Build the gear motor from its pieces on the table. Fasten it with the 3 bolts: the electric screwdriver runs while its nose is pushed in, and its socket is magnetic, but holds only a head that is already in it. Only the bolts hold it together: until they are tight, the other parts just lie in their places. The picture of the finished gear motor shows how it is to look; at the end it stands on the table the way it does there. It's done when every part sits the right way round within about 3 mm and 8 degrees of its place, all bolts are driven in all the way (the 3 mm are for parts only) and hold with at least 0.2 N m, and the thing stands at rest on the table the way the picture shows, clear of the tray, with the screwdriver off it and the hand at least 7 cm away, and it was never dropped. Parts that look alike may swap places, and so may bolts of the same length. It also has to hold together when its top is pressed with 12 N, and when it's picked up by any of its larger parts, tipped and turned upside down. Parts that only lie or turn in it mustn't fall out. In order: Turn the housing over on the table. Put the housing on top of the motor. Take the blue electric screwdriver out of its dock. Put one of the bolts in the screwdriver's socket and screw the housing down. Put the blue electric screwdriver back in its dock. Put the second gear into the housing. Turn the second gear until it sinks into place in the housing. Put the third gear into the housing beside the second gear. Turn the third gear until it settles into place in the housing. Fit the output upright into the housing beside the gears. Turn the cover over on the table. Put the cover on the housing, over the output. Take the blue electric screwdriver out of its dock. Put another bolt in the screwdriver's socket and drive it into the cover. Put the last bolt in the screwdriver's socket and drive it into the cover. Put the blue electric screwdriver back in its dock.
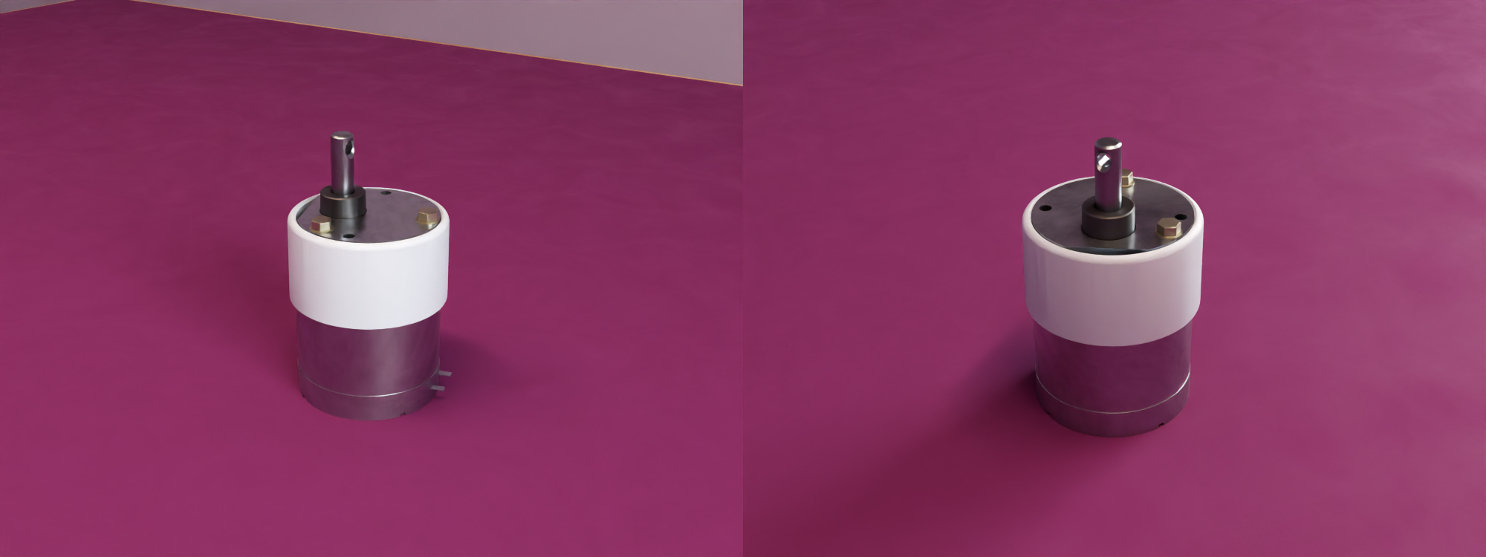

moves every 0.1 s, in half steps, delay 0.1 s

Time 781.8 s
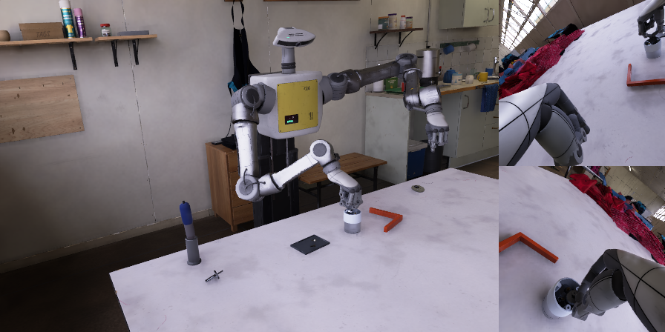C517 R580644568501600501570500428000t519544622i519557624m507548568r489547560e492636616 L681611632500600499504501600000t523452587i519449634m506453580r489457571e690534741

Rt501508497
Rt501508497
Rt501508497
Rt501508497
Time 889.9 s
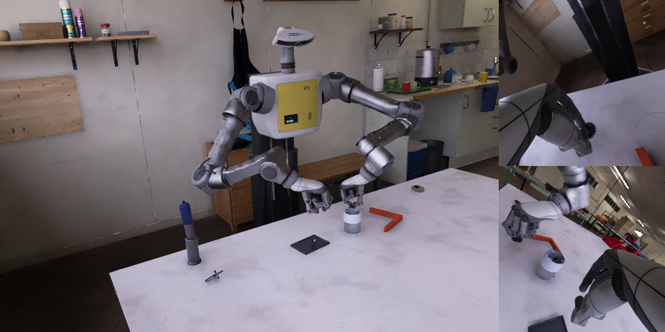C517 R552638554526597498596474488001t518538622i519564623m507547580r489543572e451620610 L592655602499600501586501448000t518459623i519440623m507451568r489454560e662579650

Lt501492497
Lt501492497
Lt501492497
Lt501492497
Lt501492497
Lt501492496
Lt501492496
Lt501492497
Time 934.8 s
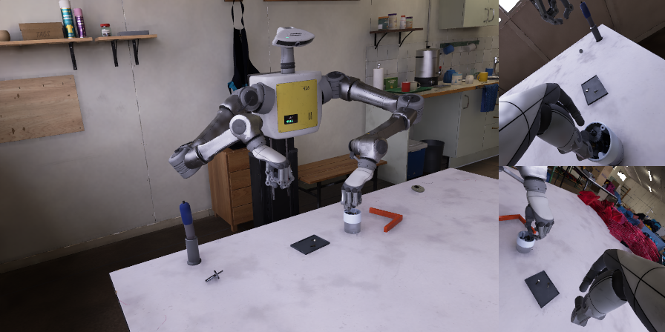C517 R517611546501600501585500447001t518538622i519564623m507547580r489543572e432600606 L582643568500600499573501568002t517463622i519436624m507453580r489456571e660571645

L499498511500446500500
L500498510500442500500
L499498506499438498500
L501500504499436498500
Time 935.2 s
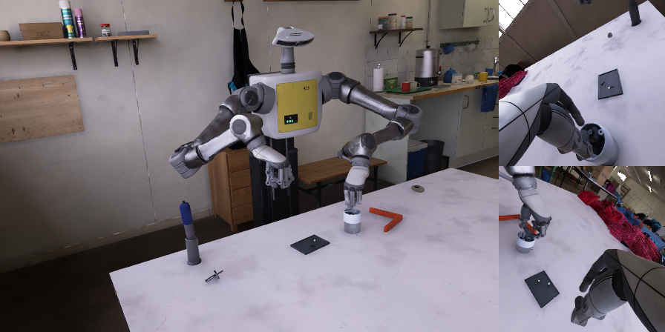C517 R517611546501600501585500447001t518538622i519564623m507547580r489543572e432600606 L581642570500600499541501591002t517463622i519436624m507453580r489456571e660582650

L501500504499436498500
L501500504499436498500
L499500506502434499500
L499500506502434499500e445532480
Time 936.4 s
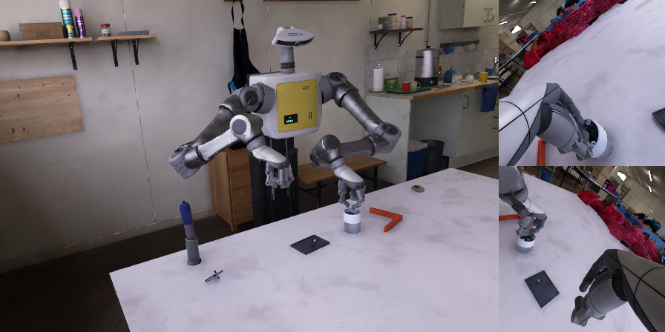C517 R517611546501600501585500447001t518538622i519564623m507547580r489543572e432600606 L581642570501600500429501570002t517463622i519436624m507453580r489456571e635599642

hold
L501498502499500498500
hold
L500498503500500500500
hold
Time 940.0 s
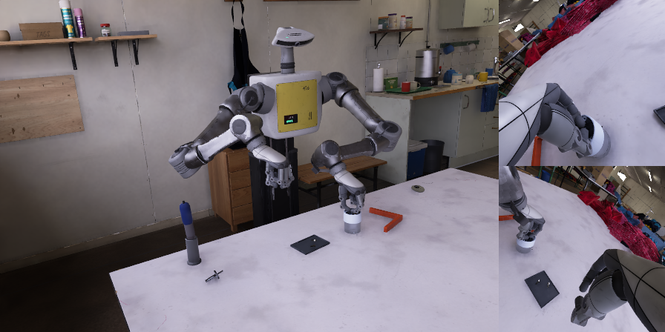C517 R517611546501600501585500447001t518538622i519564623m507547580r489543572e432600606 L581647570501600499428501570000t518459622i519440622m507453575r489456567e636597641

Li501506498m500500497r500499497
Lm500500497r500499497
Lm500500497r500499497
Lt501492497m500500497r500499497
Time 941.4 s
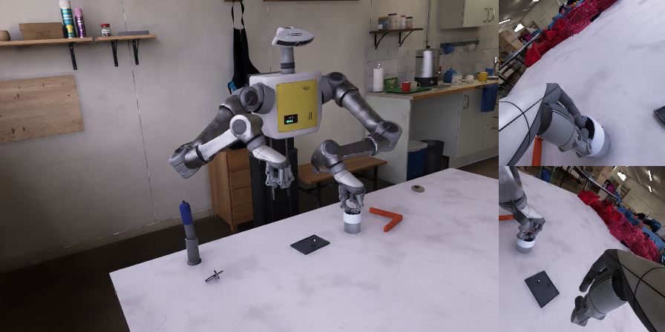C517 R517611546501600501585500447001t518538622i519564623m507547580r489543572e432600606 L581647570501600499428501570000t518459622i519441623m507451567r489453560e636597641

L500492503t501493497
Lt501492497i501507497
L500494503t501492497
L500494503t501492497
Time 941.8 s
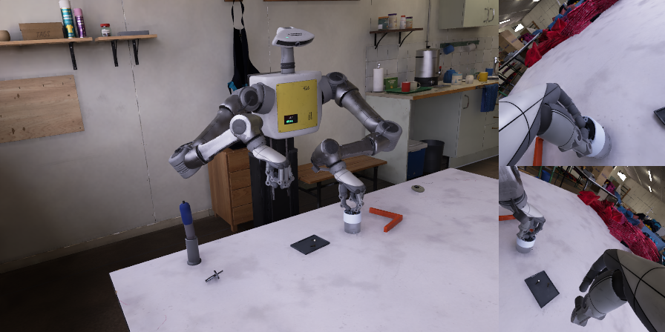C517 R517611546501600501585500447001t518538622i519564623m507547580r489543572e432600606 L581646570501600499428501570000t518459622i519440624m507451567r489453560e636597641

L500494503500504500500t501492497
L501496502500518500500i502508496
L501498502500530500500t501493497e529480505
L503498503500538500500t501493497
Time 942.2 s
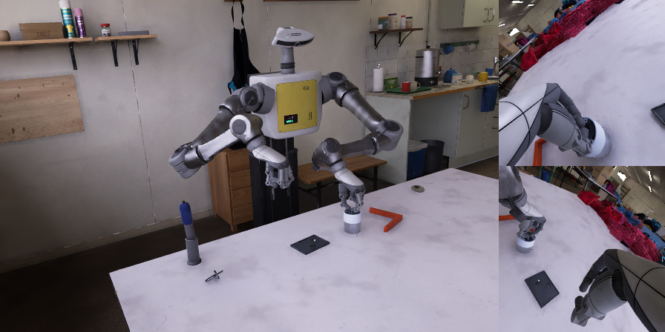C517 R517611546501600501585500447001t518538622i519564623m507547580r489543572e432600606 L581646570501600499434501575000t518458622i519440624m507451567r489453560e637596641

L503498500501540502500t501493497i501509495
L503498500500540503500
L501498502498538501500
L501498502498538501500
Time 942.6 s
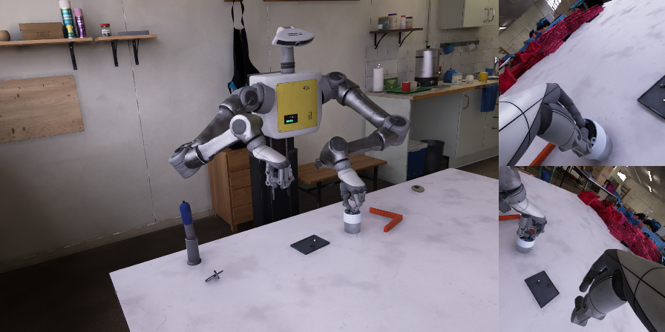C517 R517611546501600501585500447001t518538622i519564623m507547580r489543572e432600606 L581646570501600499458501591000t518458622i519440624m507451567r489453560e645592643

L501498502500538500500t501493498e532476508
L501498502501540502500
L501498502500540503500
L501500502500538503500t501492497
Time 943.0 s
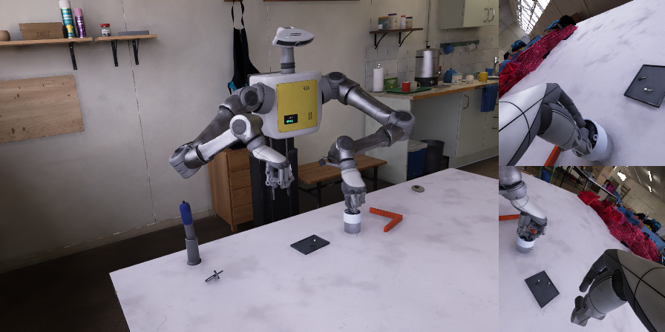C517 R517611546501600501585500447001t518538622i519564623m507547580r489543572e432600606 L581646570501600500485500599000t518459623i519440624m507451567r489453560e651587645

L501500502498538501500t501492497
L501500502500538500500t501492497e521474504
L501498502500538500500t501492497
L501498502501540502500t501492497
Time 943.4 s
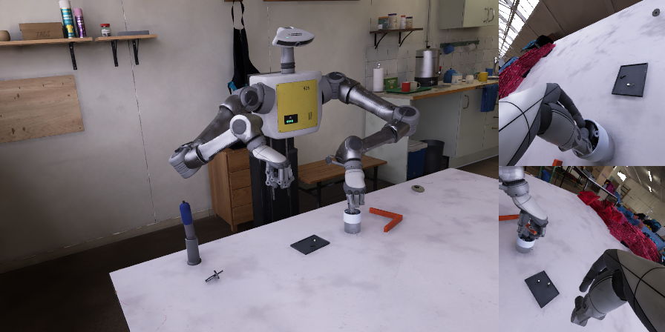C517 R517611546501600501585500447001t518538622i519564623m507547580r489543572e432600606 L582646570501600499512501599000t518459623i519441623m507451567r489453560e656583647

L501498502500540503500t501492497
L501498502498538501500t501492497
L500498503498538501500t501492497
L500498503500538500500t501492497e504454489
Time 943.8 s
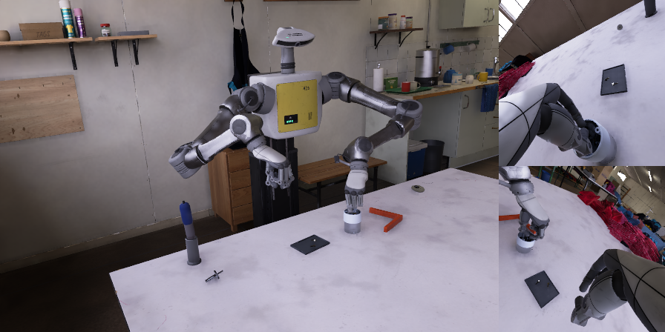C517 R517611546501600501585500447001t518538622i519564623m507547580r489543572e432600606 L582646570500600499539501592000t518459623i519440623m507451567r489453560e660578648

L500498503501538502500t501492497
L501498502500538500500t501492497
L500498503500540500500t501492497
L500498503500540500500t501492497
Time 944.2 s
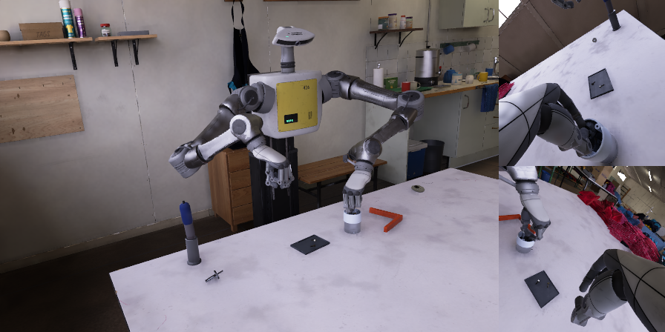C517 R517611546501600501585500447001t518538622i519564623m507547580r489543572e432599606 L582646570500600499563501577000t518458623i519440624m507451567r489453560e660568645

L500500503501538502500t501493497
L500498503501534502500
L500498503500530500500
L500498503499528498500t501492497
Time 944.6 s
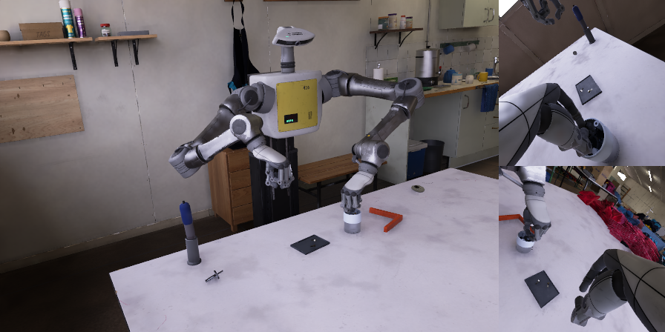C517 R517611546501600501585500447001t518538622i519564623m507547580r489543572e432600606 L582646569499600500581501558000t518458623i519440624m507451567r489453560e656555639

L500498503499528498500t501492497
L500496503502530499500t501493497
L501496504502532499500t501493497
L499498506500536500500t501493497
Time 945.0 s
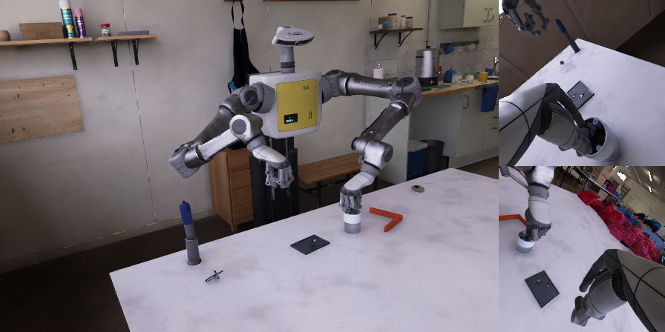C517 R517611546501600501585500447001t518538622i519564623m507547580r489543572e432600606 L582646569500600499592501540000t518458623i519440624m507451567r489453560e653552637

L499498506500538500500t501493497
L498498504501538502500t501493497
L498498504500538500500t501493497e472534487
Re506504495 L500498503500540500500t501493497
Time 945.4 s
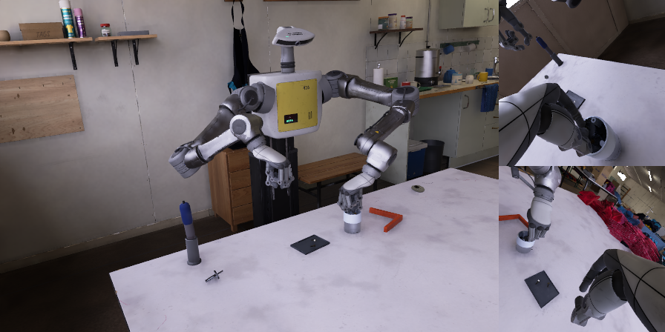C517 R517611546501600501585500447001t518538622i519564623m507547580r489543572e432600606 L582646569499600500599501514000t518458623i519440624m507451567r489453560e652561637

L500498503500540500500t501493497
L498500504502538499500t501493497
L501498504500538497500t501492497
L499500506499540498500t501492497e454510478
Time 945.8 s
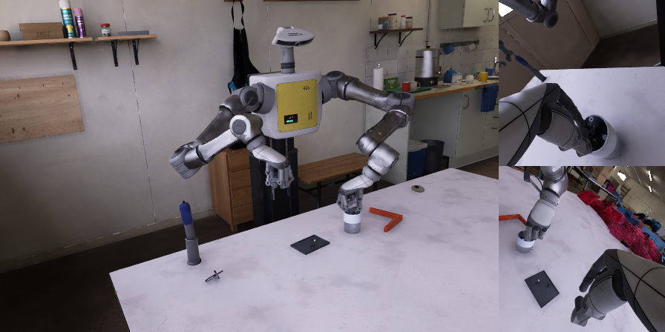C517 R517611546501600501585500447001t518538622i519564623m507547580r489543572e432600606 L581646569499600500599501486000t518458623i519440623m507451567r489453560e646566634

L499500506500540500500t501493497
L501500504502538499500t501493497
L501500504502538499500t501492497
L501500504499538498500t501493497
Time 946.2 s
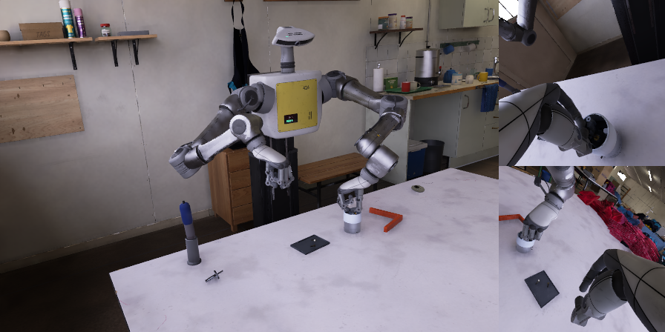C517 R517611546501600501585500447001t518538622i519564623m507547580r489543572e432600606 L581646569499600500591501459000t518458623i519440623m507451567r489453560e637568630

L501500504499538498500t501493497
L501498504499538498500t501493497
L501498504500534500500t501493497
Lt501493497
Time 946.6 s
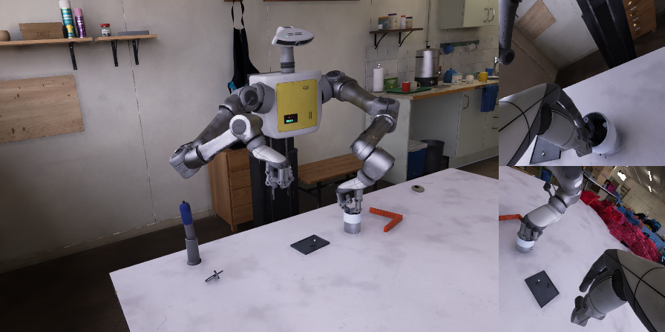C517 R517611546501600501585500447001t518538622i519564623m507547580r489543572e432600606 L581646569499600500577501436000t518458622i519440624m507451567r489453560e628570627

L503498503500504497500t501493497
L504500505500492497500t501493497e497494497
L504500505499486498500t501493497
L503500503500486500500t501493498
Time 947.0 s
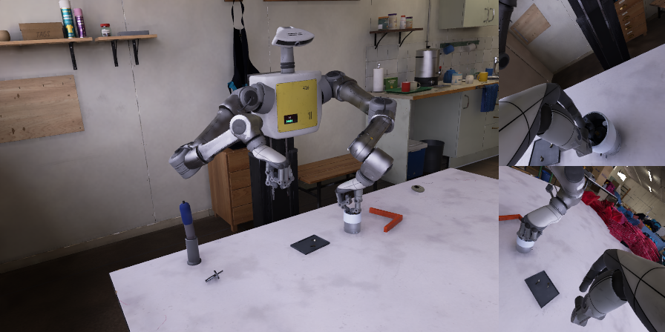C517 R517611546501600501585500447001t518538622i519564623m507547580r489543572e433600606 L581646569499600501575501434000t518459622i519440623m507451567r489453560e625569626

L504500502500490500500t501492498
L503502503500498500500t501493497
L504502505500506500500t501493497
L504500505500512500500t500493497
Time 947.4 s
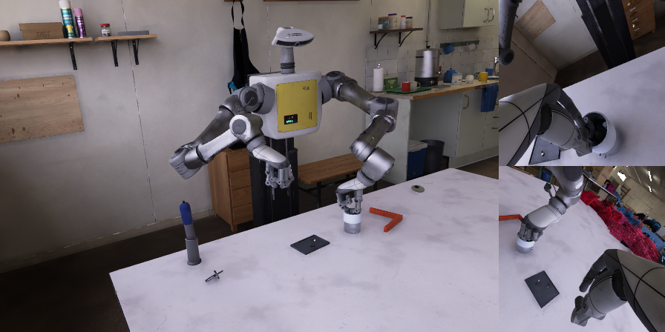C517 R517611546501600501585500447001t518538622i519564623m507547580r489543572e432600606 L581647569499600501578501437000t518458622i519440624m507451567r489453560e627569626

L504500505500516500500t500493497
L503500503499518498500t500493497
L503500503499518498500t500493497
L504500505499514498500t500493497
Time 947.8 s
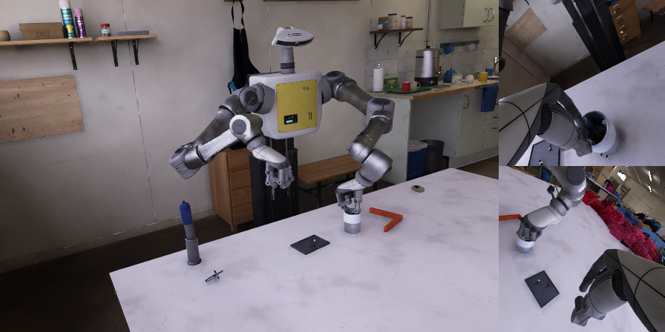C517 R517611546501600501585500447001t518538622i519564623m507547580r489543572e432600606 L581647569499600501570501428000t518458622i519440624m507451567r489453560e623569625

L504500505500508500500t500493497
L503500503500500500500t500493498
L504500502499494498500t500493497
L504500502499486498500t500493497
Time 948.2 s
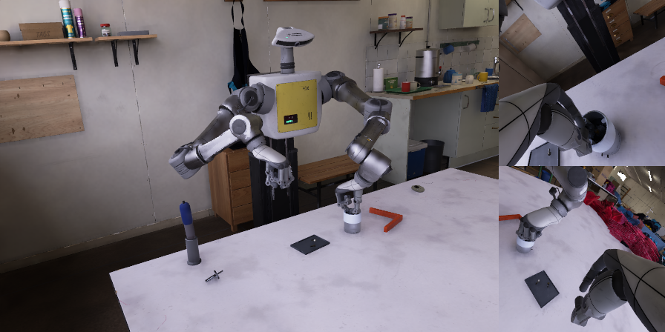C517 R517611546501600501585500447001t518538622i519564623m507547580r489543572e433600606 L581647569499600501567501426000t518458622i519440624m507451567r489453560e621570625

L503500503498482501500t500493497
L503500503498480501500t500493497
L503500503500480500500t500493497
L503500503500486500500t500493498e507496502
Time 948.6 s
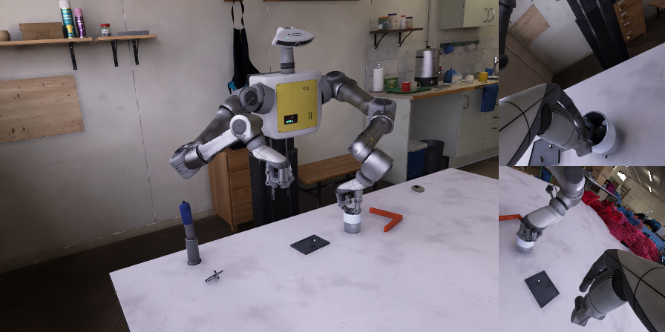C517 R517611546501600501585500447001t518538622i519564623m507547580r489543572e433600606 L581647569499600501575501434000t518458622i519440624m507451567r489453560e625570626

Lt500493498
L503500503498504501500t500493497
L503500503500510500500t500493497i502509495
L503500503500508500500t500493497
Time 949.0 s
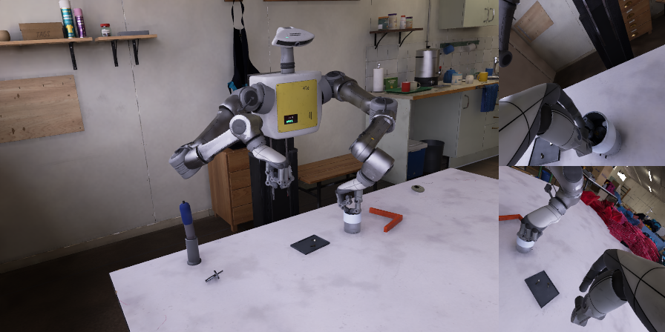C517 R517611546501600501585500447001t518538622i519564623m507547580r489543572e432600606 L581647569499600501576501435000t518458622i519440623m507451567r489453560e626569626

L503500503499504498500t500493498
Lt500493498
Lt500493498
Lt500493497
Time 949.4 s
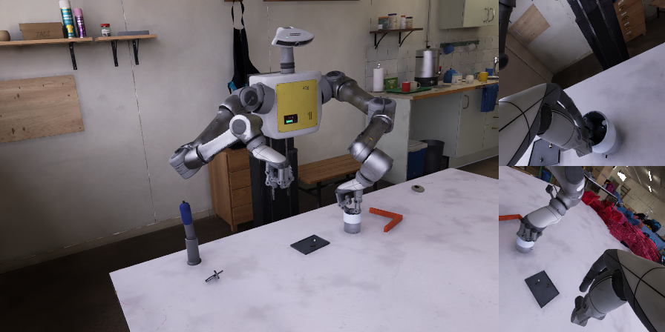C517 R517611546501600501585500447001t518538622i519564623m507547580r489543572e432600606 L581647569499600501574501433000t518458622i519440624m507451567r489453560e625569626

Lt500496498i501506497
Lt500499500i500501500
Lt500501500i500499500
hold
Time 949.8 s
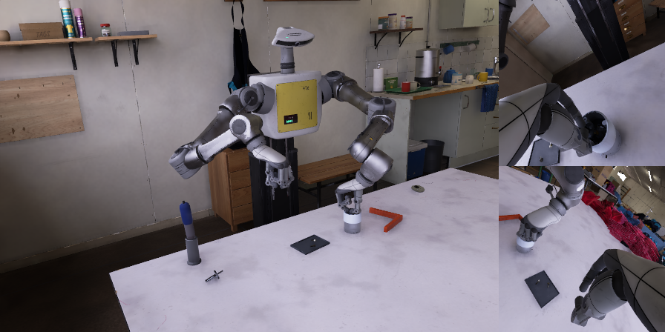C517 R517611546501600501585500447001t518538622i519564623m507547580r489543572e432600606 L581647569499600501574501433000t518458622i519440624m507451567r489453560e625569626

Lt500502500i500499500
Li500499500
Lt500503500i500497500
hold
Li500497500
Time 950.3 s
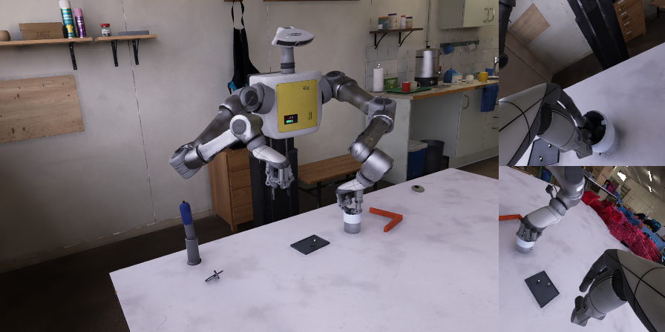C517 R517611546501600501585500447001t518538622i519564623m507547580r489543572e433600606 L581647569500600501574501433001t518461622i519437623m507451567r489453560e625569626

Lt500501500i500499500m500501503r500501503
Lm500501506r500502506
L500492503i499501500m500501506r500503507
L498484501m500500507r500502507
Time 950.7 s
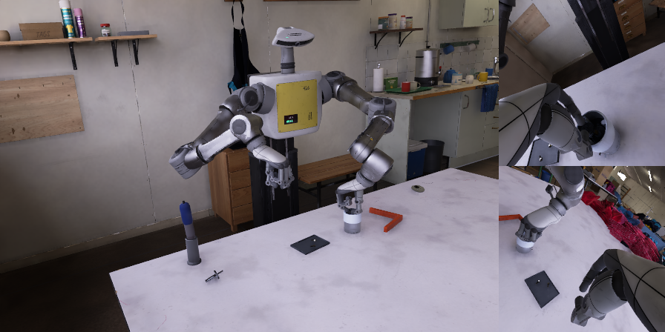C517 R517611546501600501585500447001t518538622i519564623m507547580r489543572e432600606 L581647569500600500574501433002t518462622i519435623m507452571r489455564e625569626

L496478498m500500506r500501505
L492476493m500500506
L488480489r500500502
L487486490
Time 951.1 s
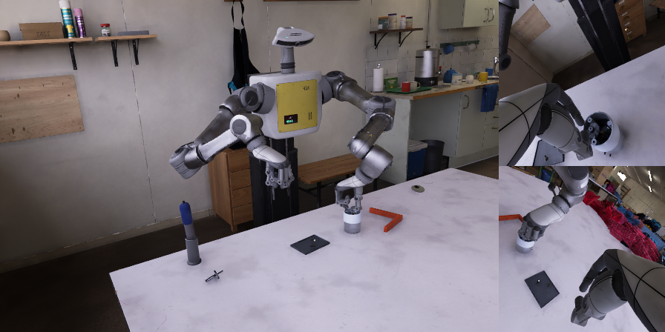C517 R517611546501600501585500447001t518538622i519564623m507547580r489543572e432600606 L580643568500600500574501433002t518462622i519436623m507453579r489457570e624568625

hold
hold
hold
hold
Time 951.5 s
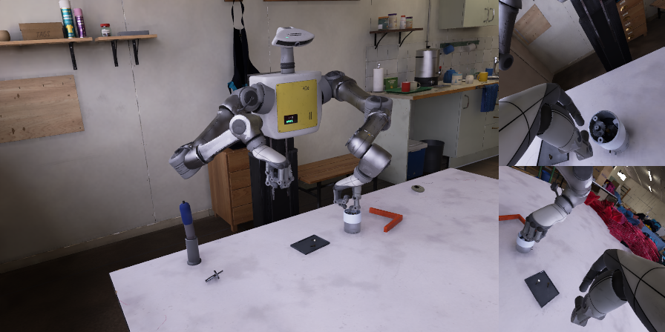C517 R517611546501600501585500447001t518538622i519564623m507547580r489543572e432600606 L579642566500600501574501433002t518462622i519436623m507453580r489457571e621567624

hold
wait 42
L500498503500498500500
L500498500500492500500
L499498496499482498500
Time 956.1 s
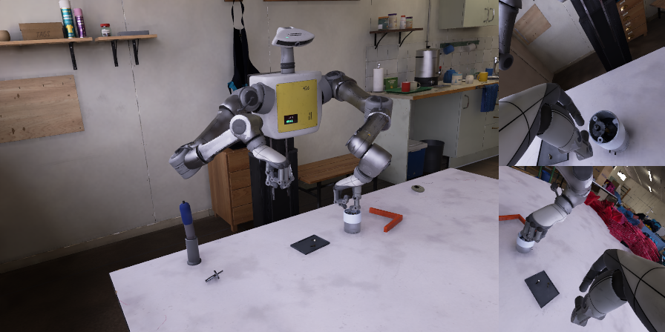C517 R517611546501600501585500447001t518538622i519564623m507547580r489543572e432600606 L579642566500600501574501433002t518462622i519436623m507453580r489457571e621567624

L498498491500468497500
L496500485499456496500e515496503
L497500480501444494500
L494500477501438494500
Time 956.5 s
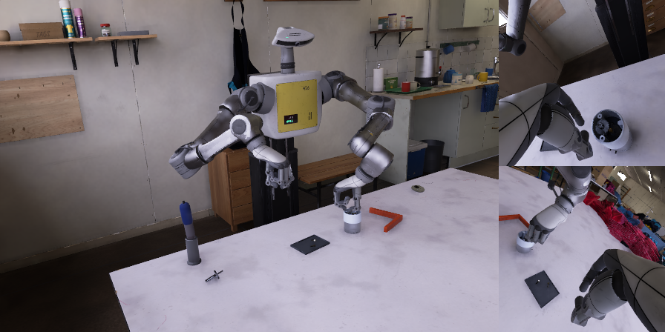C517 R517611546501600501585500447001t518538622i519564623m507547580r489543572e432600606 L578643564502600501587499450002t518462622i519436623m507453580r489457571e624567625

L496502475502434496500e529492507
L494502474502434496500
L494500474502432496500
L493500472502434496500
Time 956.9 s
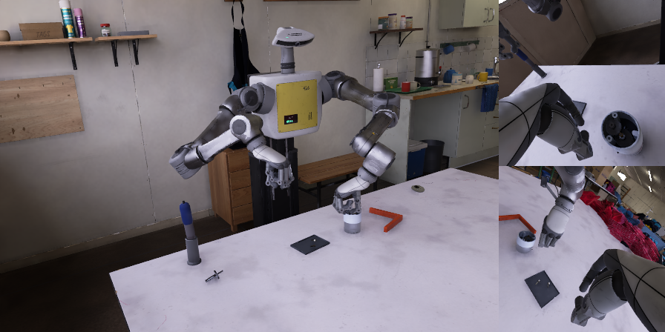C517 R517612546501600501585500447001t518538622i519564623m507547580r489543572e432600606 L576643558505600505600495493002t518462622i519436623m507453580r489457571e630564626

L494500474500434497500e507474499
L494500474502436499500
L495498478502444499500
L496502485502456499500e491474492
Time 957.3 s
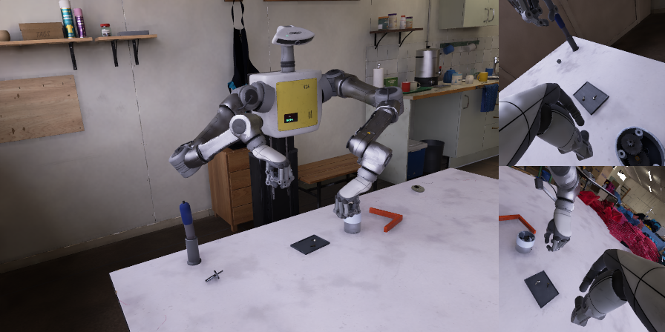C517 R517611546501600501585500447001t518538622i519564623m507547580r489543572e432599606 L575643552505599510592492539002t518462622i519436623m507453580r489457571e632559627

L498498488502468499500
L501498494500480500500
L500496500
hold
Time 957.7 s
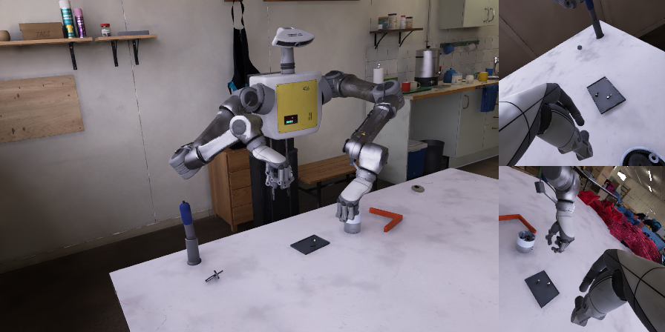C517 R517611546501600501585500447001t518538622i519564623m507547580r489543572e432600606 L574644549502599513579490560002t518462622i519436623m507453580r489457571e631554625

hold
hold
hold
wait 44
L501498504500502500500
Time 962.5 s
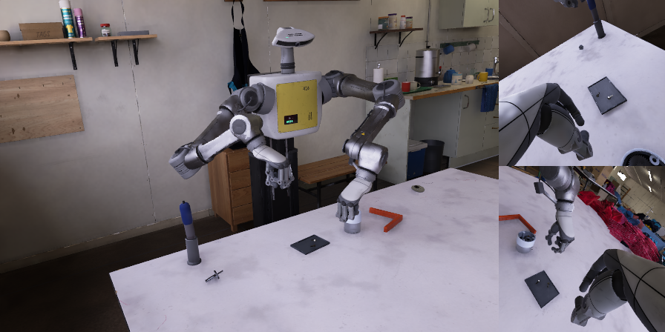C517 R517611546501600501585500447001t518538622i519564623m507547580r489543572e432600606 L574644549502599512579491561002t518462622i519436623m507453580r489457571e631553625

L501498507499508498500
L502498512497516500500
L504496517497530503500
L507494525497546503500
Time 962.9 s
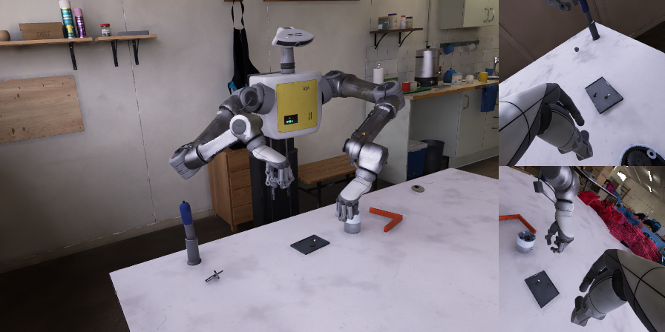C517 R517611546501600501585500447001t518538622i519564623m507547580r489543572e432600606 L574644550504599511584491554002t518462622i519436623m507453580r489457571e631555626

L509494534497560503500e498538504
L510494538495568504500
L509494539495572504500
L510496538497572505500
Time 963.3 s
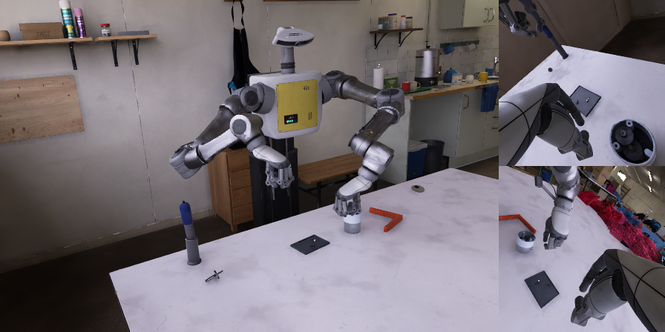C517 R517611546501600501585500447001t518538622i519564623m507547580r489543572e432600606 L576643556505600505599494514002t518462622i519436623m507453580r489457571e634561627

L510496538498572504500e464522490
L511496540499574506500
L511496540499574506500
L512496537501570504500e453508486
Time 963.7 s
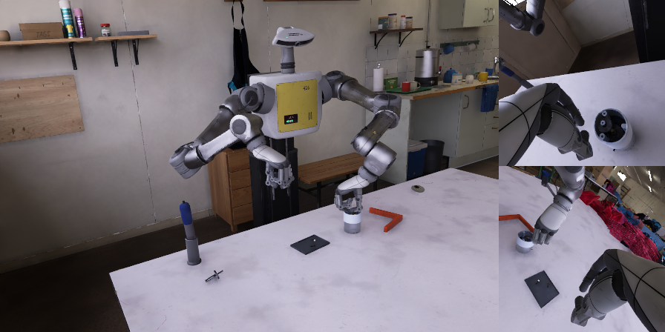C517 R517611546501600501585500447001t518538622i519564623m507547580r489543572e432600606 L579643563503600500593498463002t518462622i519436623m507453580r489457571e630566627

L511496532501562504500
L507494525501552504500
L505496519501538502500
L504498515502524499500
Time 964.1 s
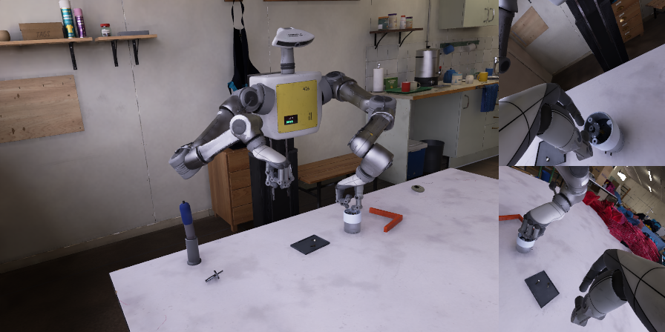C517 R517611546501600501585500447001t518538622i519564623m507547580r489543572e432600606 L581643568499600500570501429002t518462622i519436623m507453580r489457571e625567625

L500498510502512499500
hold
L501496504
hold
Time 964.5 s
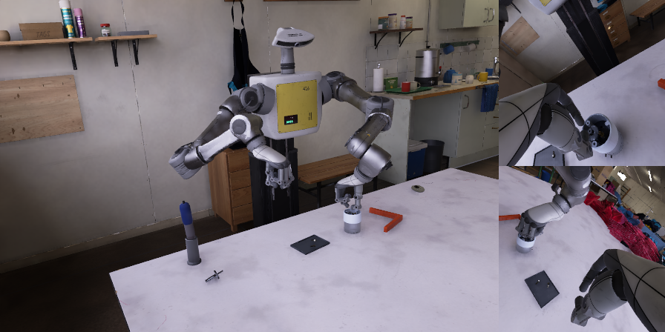C517 R517611546501600501585500447001t518538622i519564623m507547580r489543572e432600606 L581643569499600501564501423002t518462622i519436623m507453580r489457571e622567625

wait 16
L501502504
L501506504
L499512506
L498514504
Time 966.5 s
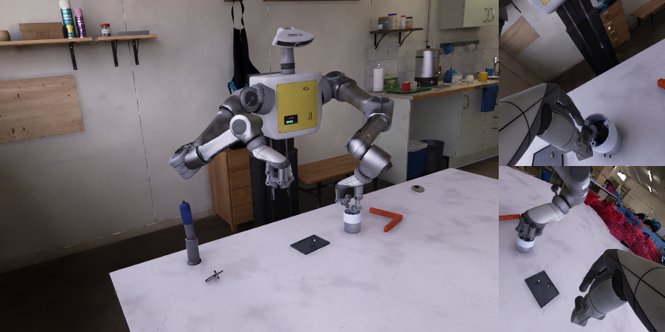C517 R517611546501600501585500447001t518538622i519564623m507547580r489543572e432600606 L581644569499600501564501424002t518462622i519436623m507453580r489457571e622568625

L498514504e482506499
L499512506
L501508504
L503506503t500499500
